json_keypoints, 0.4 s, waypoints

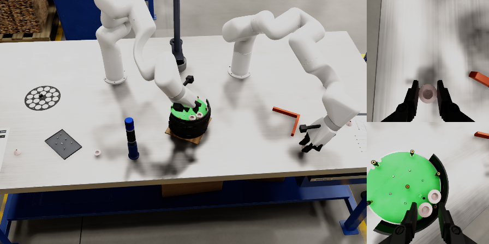R 473 23 176, -24 42 -88, 49 83 27, 36. L 602 524 41, 1 -45 -89, -100 -1 0, 31. Camera 1558 -116 1337, -65 7 -75, 8 100 2
{"right": {"points": [501.2, -27.1, 281.3, 459.2, 0.2, 168.7, 486.2, 46.6, 183.7]}, "left": {"points": [601.4, 578.5, 147.6, 576.7, 524.2, 40.5, 627.5, 524.5, 40.7]}}

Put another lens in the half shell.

{"right": {"points": [501.1, -29.3, 290.3, 459.0, -1.9, 177.8, 486.1, 44.5, 192.7]}, "left": {"points": [601.3, 578.4, 155.7, 584.6, 524.2, 48.6, 619.4, 524.4, 48.7]}}
